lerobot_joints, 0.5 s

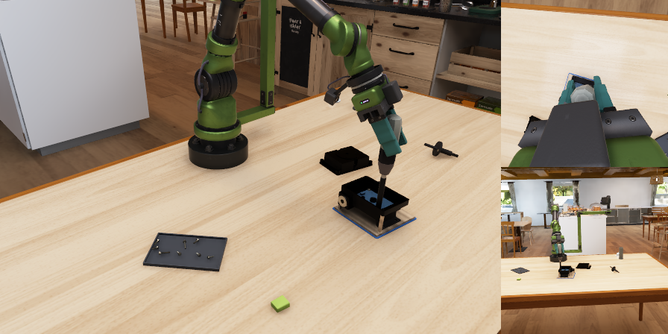R joints 0 16 3 102 6 38 -36, 505 49 201, 50 17 -85, 31 -95 0, 35. Camera 875 -647 553, -66 58 -48, 66 75 0
{"j1.pos": 0.4, "j2.pos": 15.5, "j3.pos": 2.6, "j4.pos": 102.4, "j5.pos": 5.6, "j6.pos": 37.5, "j7.pos": -36.3, "grip.pos": 37}

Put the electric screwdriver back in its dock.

{"j1.pos": 0.3, "j2.pos": 15.3, "j3.pos": 2.5, "j4.pos": 102.4, "j5.pos": 5.4, "j6.pos": 37.6, "j7.pos": -36.0, "grip.pos": 0}
